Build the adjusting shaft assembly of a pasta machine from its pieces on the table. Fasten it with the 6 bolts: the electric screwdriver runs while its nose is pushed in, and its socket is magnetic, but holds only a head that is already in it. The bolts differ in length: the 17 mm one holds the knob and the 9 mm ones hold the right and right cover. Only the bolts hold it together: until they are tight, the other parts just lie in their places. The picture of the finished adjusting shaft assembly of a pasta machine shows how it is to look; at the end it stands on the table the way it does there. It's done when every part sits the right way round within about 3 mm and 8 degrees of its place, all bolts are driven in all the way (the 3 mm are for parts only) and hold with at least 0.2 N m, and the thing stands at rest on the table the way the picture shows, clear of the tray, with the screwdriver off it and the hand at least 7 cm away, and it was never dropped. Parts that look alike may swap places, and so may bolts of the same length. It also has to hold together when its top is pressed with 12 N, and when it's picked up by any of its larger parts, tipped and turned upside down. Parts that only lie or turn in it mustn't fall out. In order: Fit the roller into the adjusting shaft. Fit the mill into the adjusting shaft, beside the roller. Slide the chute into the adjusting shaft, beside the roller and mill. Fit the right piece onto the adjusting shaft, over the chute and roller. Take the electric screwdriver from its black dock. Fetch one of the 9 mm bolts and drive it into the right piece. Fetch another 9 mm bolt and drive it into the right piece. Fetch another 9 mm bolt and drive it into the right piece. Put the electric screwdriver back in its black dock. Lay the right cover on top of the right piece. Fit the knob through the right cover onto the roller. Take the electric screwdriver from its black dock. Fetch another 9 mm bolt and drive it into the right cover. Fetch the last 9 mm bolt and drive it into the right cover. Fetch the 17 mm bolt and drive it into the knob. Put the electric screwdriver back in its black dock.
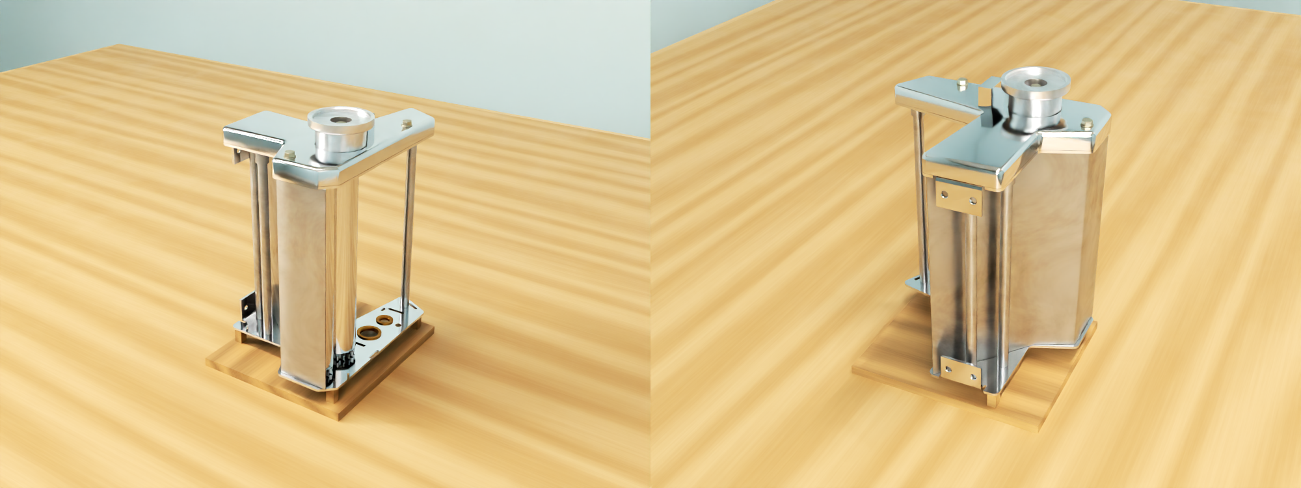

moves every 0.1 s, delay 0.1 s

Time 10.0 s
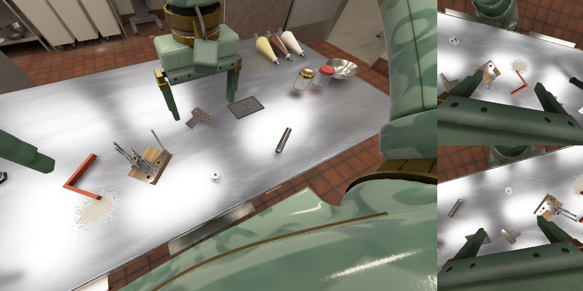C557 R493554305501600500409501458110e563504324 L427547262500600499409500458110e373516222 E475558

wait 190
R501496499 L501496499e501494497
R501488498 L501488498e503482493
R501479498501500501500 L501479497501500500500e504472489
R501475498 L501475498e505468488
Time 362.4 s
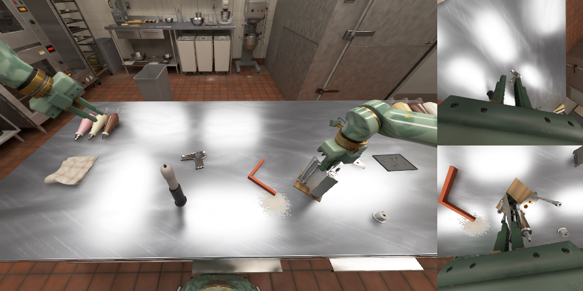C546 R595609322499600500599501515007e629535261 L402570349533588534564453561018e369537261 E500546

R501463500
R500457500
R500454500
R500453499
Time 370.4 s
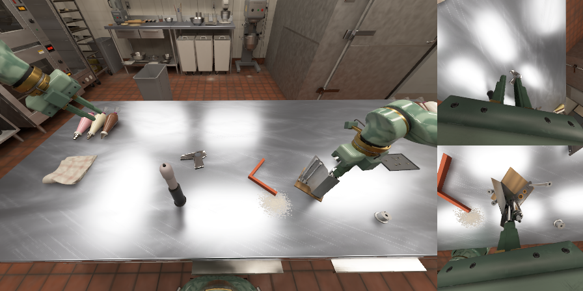C546 R599604313499600499599501515000e634534251 L402568349533588534564453561018e369537260 E500546

R500483499
hold
R500497500
hold
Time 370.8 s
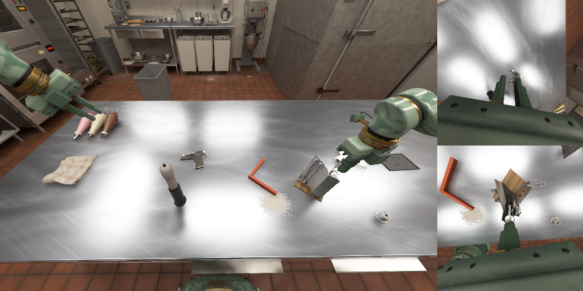C546 R599598313499600500599501514000e634533250 L402568349533588534564453561018e369537260 E500546

hold
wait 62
R500495499
R500487499
R501477500e500491498
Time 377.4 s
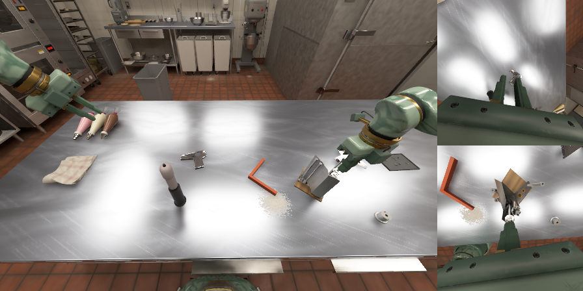C546 R599597313500600499599501515000e634532250 L402568349533588534564453561018e369537260 E500546

R501468501
R500463500
R499461499
R498463500
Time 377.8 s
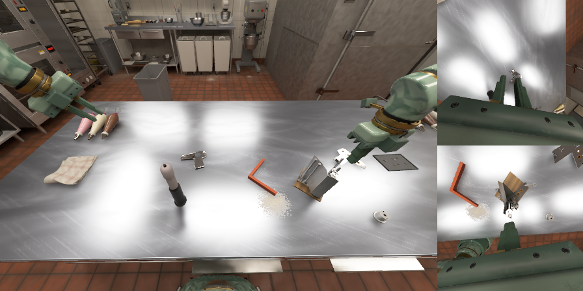C546 R599584314499600500599501515000e634530250 L402569349533588534564453561018e369537261 E500546

R499470499
R500480498
R500490499
hold
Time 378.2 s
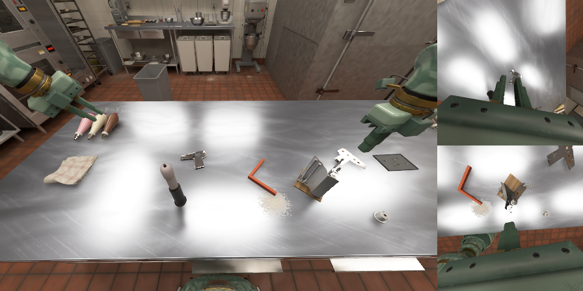C546 R599573313499600500599501514000e633526250 L402569349533588534564453561018e369537261 E500546

hold
hold
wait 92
B500498500
B500493500
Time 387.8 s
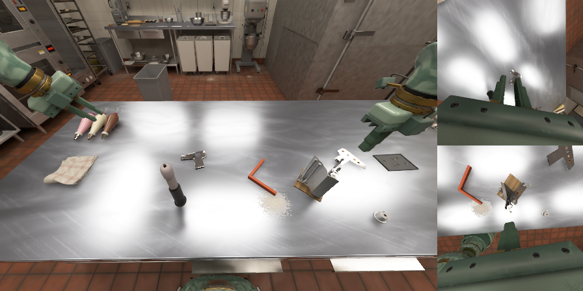C546 R599573313500600499599501515000e633526250 L402569349533588534564453561018e369537261 E500546

B500486500
B500478500
B500470500
B501463500
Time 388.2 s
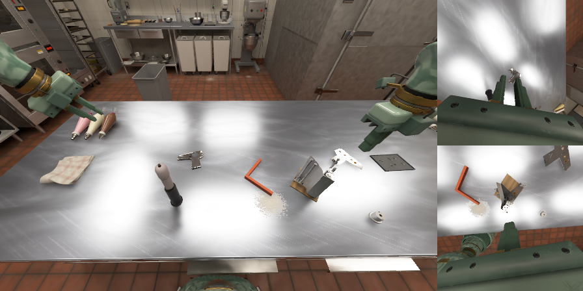C546 R599573313500600499599500514000e635526250 L402569349533588534564453561018e371537261 E500546

B501457500
B500452500
B500447500
B501442500
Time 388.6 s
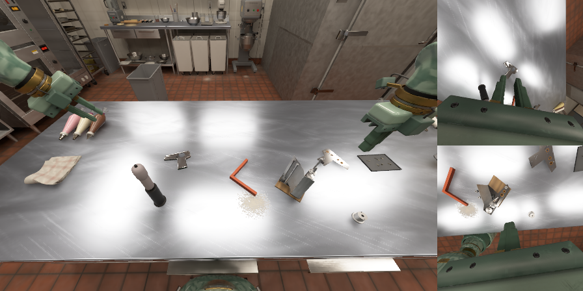C546 R599573313500600499599500515000e633526250 L402569349533588534564453561018e369537260 E500546

B501440501
B500439501
B500437500
B501437500
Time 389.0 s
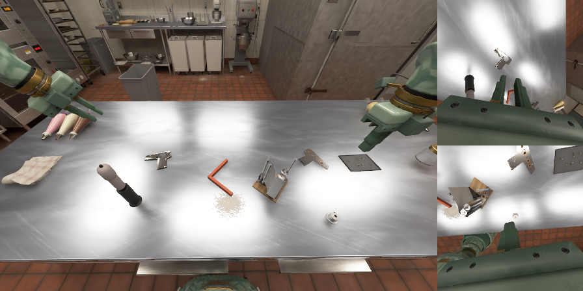C546 R599573313500600499599501515000e636526250 L402569349533588534564453561018e372537260 E500546

B501439500
B500441500
B500445500
B501449500
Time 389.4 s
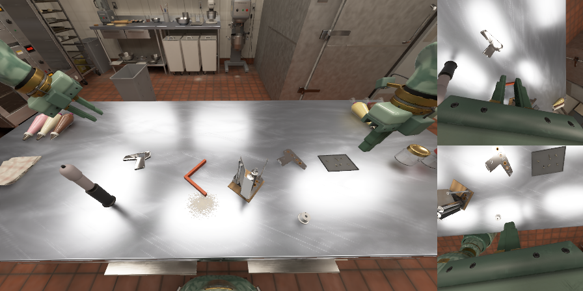C546 R599573313499600499599501515000e633526250 L402569349532588534564453561018e369537260 E500546

B501454500
B500459500
B500466500
B500473500
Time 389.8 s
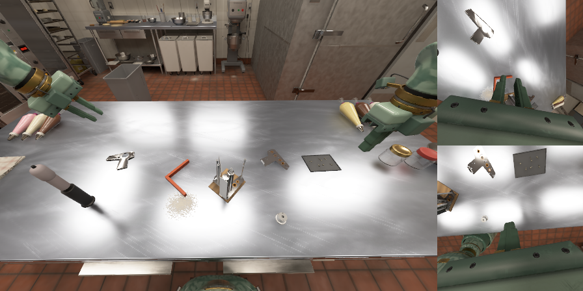C546 R599573313499600499599501515000e635526250 L402569349532588534564453561018e371537260 E500546

B500481500
B500489500
hold
hold
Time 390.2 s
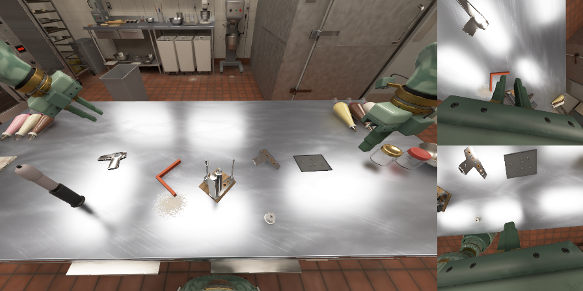C546 R599573313499600499599501515000e633526250 L402569349532588534564453561018e369537261 E500546

hold
hold
hold
hold
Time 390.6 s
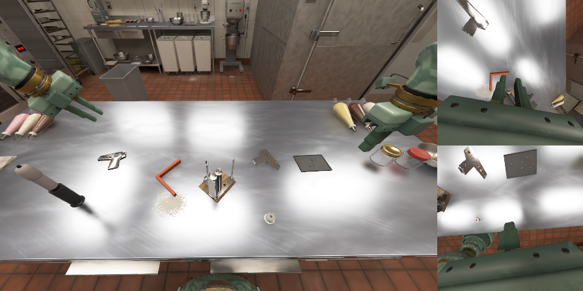C546 R599573313500600499599500514000e633526250 L402569349533588534564453561018e369537261 E500546

hold
hold
hold
hold
hold
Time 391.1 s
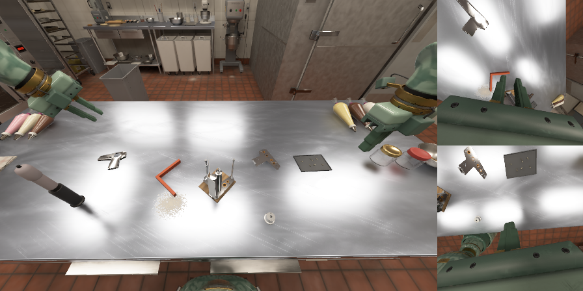C546 R599573313500600499599501515000e633526250 L402569349533588534564453561018e369537261 E500546

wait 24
R500500500500500500514
R496506505500499500507
R490514511501498499500
R485524519501497499507
R482530525502496498514
